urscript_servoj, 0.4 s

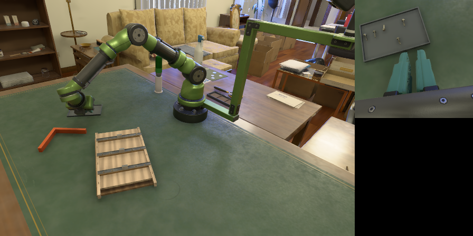R joints 19 51 9 78 -77 98 -72, 402 -238 824, -46 -55 -70, -77 64 1, 13. Camera 721 629 1331, -60 -60 -53, -73 69 5
servoj([0.3333, 0.8919, 0.1638, 1.3699, -1.3460, 1.7190, -1.2617])
rq_move(220)

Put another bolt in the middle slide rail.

servoj([0.2453, 1.2593, -0.0995, 0.8657, -1.5051, 2.0073, -1.5642])
